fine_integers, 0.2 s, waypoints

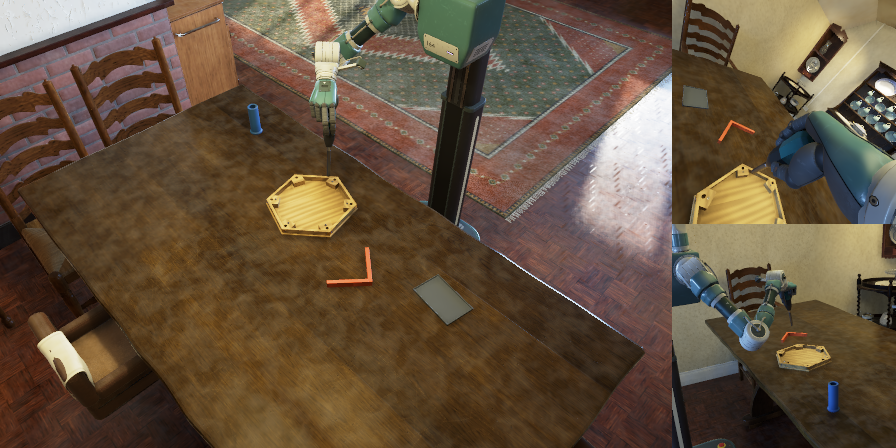R 521 -37 1077, 22 26 -94, 72 61 34, 24, tips 16 26 124, 24 64 125, 7 68 125, -10 43 56, -22 42 51. Base. Camera 1360 918 2011, -46 -52 -72, -73 68 -2
52077,-3696,107674,12523,27380,5122,2439,1570,2645,12393,2365,6377,12497,673,6792,12471,-988,4340,5577,-2190,4197,5058,0,0,0

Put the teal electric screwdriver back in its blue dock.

51194,-5192,108709,10432,28813,4841,965,1756,5526,11295,2178,5437,12192,558,4948,11687,-995,4344,5557,-2155,4201,5064,-1,4,-2
